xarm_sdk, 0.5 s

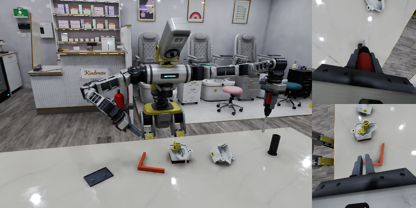R 439 -242 166, 1 70 -72, 100 -1 1, 10. L 495 425 295, 0 -1 -100, -100 -5 0, 33. Base. Camera 1327 -342 645, -92 19 -34, 20 98 1
right.set_servo_cartesian([439.4, -241.8, 166.4, 179.5, -44.1, 90.0])
right.set_gripper_position(76)
left.set_servo_cartesian([495.3, 425.5, 295.0, -179.8, -0.5, -87.4])
left.set_gripper_position(258)
base.move(0.0, 0.0, 0.0)

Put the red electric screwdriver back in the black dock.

right.set_servo_cartesian([439.3, -241.9, 166.6, 179.5, -44.1, 90.1])
right.set_gripper_position(77)
left.set_servo_cartesian([502.5, 508.0, 296.2, -179.7, 0.0, -75.6])
left.set_gripper_position(183)
